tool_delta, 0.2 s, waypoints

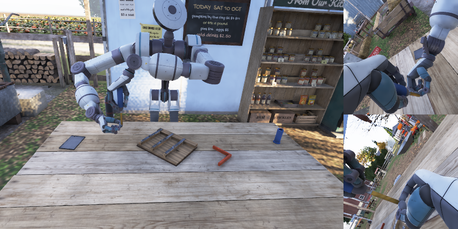R -261 587 1040, 100 2 -9, -9 19 -98, 0, tips 24 50 133, 28 66 135, 8 55 83. L -268 451 1040, 16 98 -15, 95 -11 30, 21, tips 21 -31 153, 33 -74 154, 9 -72 154. Base. Camera 750, 2 43 90, 100 -5 0

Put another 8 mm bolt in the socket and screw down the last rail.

R501500500t501502499i501497498m500500500 L500500500500500500485t502474492i498513495m499510496 B500500500
